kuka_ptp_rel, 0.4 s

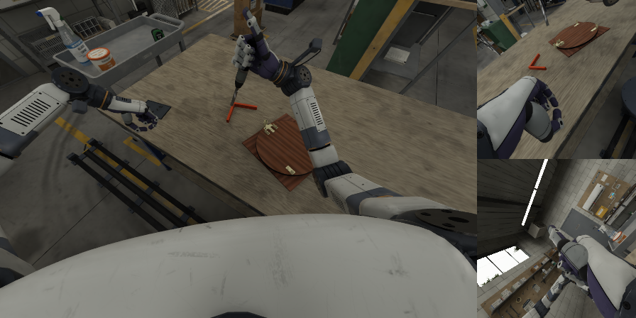R joints 34 17 -15 92 130 -57 17, 533 -50 406, -50 80 33, 86 41 31, 0, tips 68 94 80, 22 36 66, 6 32 59, -11 29 56, -27 36 68. L joints 64 57 -66 82 114 -74 -48, 539 268 148, -22 -11 -97, -35 94 -3, 0, tips 17 -37 107, 18 -57 108, 6 -43 74, -10 -40 66, -21 -39 59. Torso joints 673. Base. Camera 116 -8 607, 49 -6 -87, -13 -99 0

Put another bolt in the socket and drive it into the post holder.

R: PTP_REL {A1 1.07, A2 -2.16, A3 -0.56, A4 0.05, A5 0.52, A6 0.64, A7 0.35}
L: PTP_REL {A1 0.79, A2 -0.22, A3 -0.28, A4 -7.43, A5 2.01, A6 -9.72, A7 -14.81}
SET_torso({t1 1.9})
